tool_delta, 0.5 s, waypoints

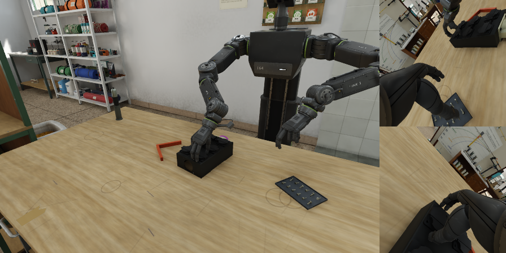R 25 493 786, -9 100 3, -68 -4 -73, 57, tips 12 4 104, 20 74 105, 6 74 105, -8 34 54, -18 33 48. L 348 424 735, 0 100 0, 94 0 34, 71, tips 13 2 104, 20 -81 105, 6 -81 106, -8 -34 55, -18 -33 50. Base. Camera 577, -2 42 91, 100 5 0

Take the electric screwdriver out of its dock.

R497501464501503496499t500501500i500500500m500500500r500500501l501499502 L500500500500500500501t500500500i500500500m500500500r500500499l500500500 B500500500
